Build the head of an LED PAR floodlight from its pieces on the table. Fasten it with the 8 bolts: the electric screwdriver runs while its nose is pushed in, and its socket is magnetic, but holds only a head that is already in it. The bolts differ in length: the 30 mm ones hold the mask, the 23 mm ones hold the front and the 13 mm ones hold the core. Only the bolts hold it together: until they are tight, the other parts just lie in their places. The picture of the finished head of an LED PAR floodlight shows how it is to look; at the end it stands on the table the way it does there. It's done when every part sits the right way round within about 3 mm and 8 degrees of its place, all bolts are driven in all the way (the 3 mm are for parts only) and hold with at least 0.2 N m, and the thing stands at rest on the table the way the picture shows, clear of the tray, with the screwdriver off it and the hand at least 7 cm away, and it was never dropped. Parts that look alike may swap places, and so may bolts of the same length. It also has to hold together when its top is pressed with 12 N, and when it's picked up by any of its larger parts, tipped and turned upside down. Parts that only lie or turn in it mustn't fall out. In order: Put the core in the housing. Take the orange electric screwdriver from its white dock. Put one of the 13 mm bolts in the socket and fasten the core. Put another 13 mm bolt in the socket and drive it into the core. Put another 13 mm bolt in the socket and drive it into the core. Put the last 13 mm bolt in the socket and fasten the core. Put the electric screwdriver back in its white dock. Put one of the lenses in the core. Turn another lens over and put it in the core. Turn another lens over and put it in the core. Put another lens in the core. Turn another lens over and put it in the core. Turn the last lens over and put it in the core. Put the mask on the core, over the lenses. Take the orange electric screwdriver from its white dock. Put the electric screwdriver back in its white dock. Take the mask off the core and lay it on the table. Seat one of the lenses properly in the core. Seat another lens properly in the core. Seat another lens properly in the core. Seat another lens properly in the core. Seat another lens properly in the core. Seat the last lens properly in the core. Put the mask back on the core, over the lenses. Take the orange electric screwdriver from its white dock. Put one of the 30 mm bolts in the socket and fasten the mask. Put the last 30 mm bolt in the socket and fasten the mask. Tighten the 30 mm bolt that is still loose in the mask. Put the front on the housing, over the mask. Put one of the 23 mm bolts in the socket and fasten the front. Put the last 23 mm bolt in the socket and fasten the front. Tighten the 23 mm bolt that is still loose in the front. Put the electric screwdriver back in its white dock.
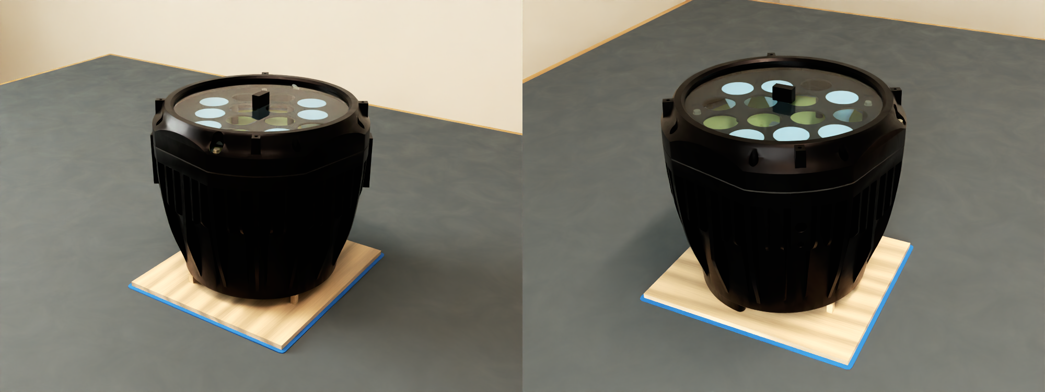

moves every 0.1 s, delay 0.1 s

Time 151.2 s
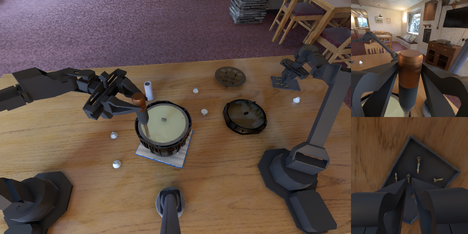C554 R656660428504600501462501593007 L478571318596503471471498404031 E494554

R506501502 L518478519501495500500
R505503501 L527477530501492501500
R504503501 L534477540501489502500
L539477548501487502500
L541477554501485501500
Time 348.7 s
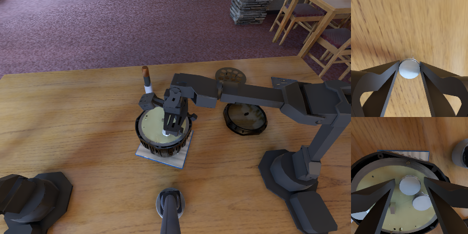C554 R498622325497600504475503403045 L295659287500600506490506401031 E494554

R497473506501501503500 L500462539501513504500
R496473515501504503500 L507464552502518504500
R496475526501506502500 L513466561502522504500
R495479539501510502500 L520469566502524504500
R496483549501512502504 L526470568502526504500
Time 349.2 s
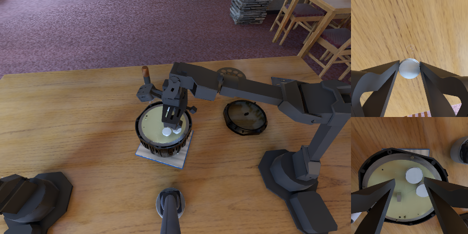C554 R497615328497600505472504404045 L299649303501600507471507405031 E494554

R498488559501514502500 L532471567502526504500
R500492567501516502500 L536471565503526503500
R504495572501517502497 L540470561503526503500
R508498574501518503500 L544468557503526503500
R512501573501517503500 L548467553503526503500
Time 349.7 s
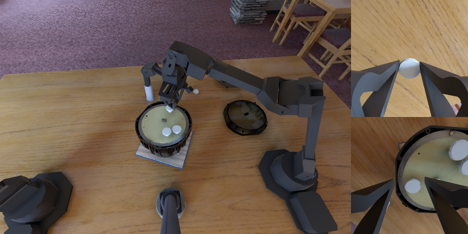C554 R497615354499600505452504412046 L316641329504600507437508423031 E494554

R515505572501517503500 L552467549503526503500
R518510570501516502500 L556468544503526503500
R521515568502515502500 L560469540504526502500
R523519565502514502500 L563470535504526502500
R524522563502514503500 L566470531504526502500
